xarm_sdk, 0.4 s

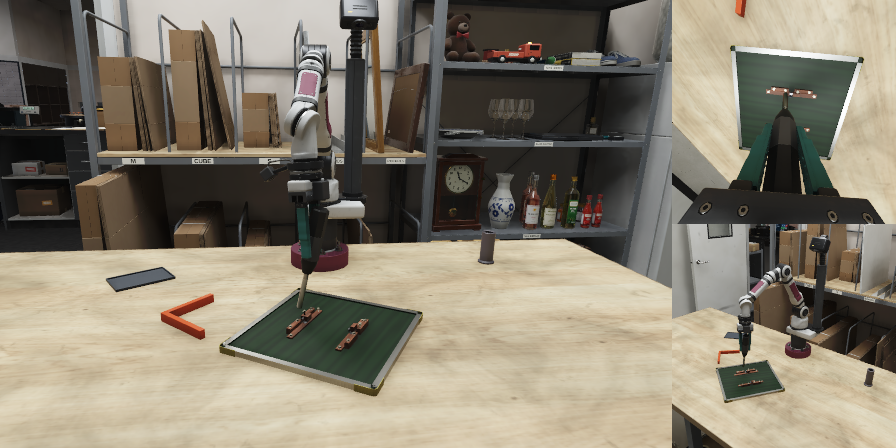R 418 -58 936, 11 7 -99, -85 53 -6, 33. Camera 1264 -126 1212, -96 13 -25, 13 99 2
arm.set_servo_cartesian([418.4, -58.1, 936.3, -176.6, 6.5, -121.7])
arm.set_gripper_position(347)

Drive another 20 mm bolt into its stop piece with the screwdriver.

arm.set_servo_cartesian([388.8, -67.3, 940.0, -180.3, 17.3, -122.4])
arm.set_gripper_position(15)
